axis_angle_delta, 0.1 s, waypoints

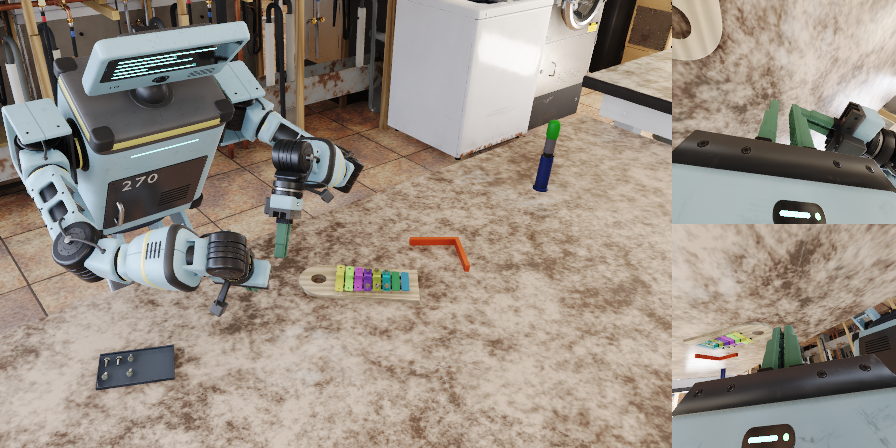R 565 -8 113, -40 47 -79, -74 -67 -2, 4. L 547 78 154, 32 -39 -86, 57 -65 51, 16. Base. Camera 1482 -535 915, -66 54 -53, 62 78 3

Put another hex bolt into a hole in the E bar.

right position: 0.2 3.1 0.6; rotation: 0.55 0.74 -0.39 3.8; gripper: 0.0
left position: -0.3 -2.4 -0.1; rotation: -0.83 -0.49 -0.27 0.6
base: 0.0 -0.1 0.0
